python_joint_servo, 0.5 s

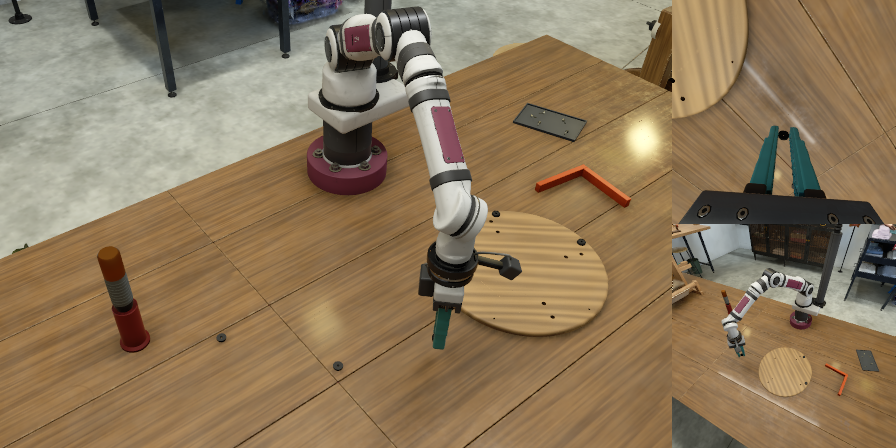R joints 22 55 69 -17 64 96, 477 -190 61, 1 0 -100, 70 -71 1, 16. Camera 895 -709 867, -59 45 -67, 60 80 1
arm.servo_j([0.380, 0.961, 1.210, -0.301, 1.126, 1.677])
arm.gripper.move(0.016)

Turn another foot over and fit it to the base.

arm.servo_j([0.127, 1.045, 1.097, -0.708, 1.389, 1.820])
arm.gripper.move(0.013)
